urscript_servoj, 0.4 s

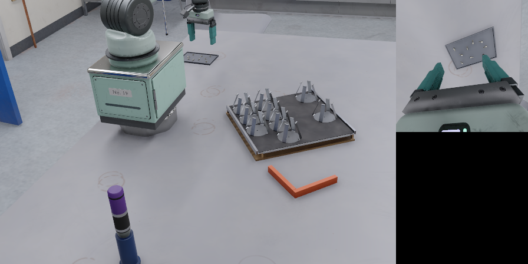R joints -73 58 25 89 -34 41 36, 10 512 94, 0 0 -100, -98 21 0, 90. Camera 714 -1230 812, -34 78 -52, 93 36 -7
servoj([-1.2660, 1.0185, 0.4386, 1.5470, -0.5898, 0.7149, 0.6213])
rq_move(12)

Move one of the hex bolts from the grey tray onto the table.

servoj([-1.3096, 1.0662, 0.4775, 1.4524, -0.6175, 0.7711, 0.5114])
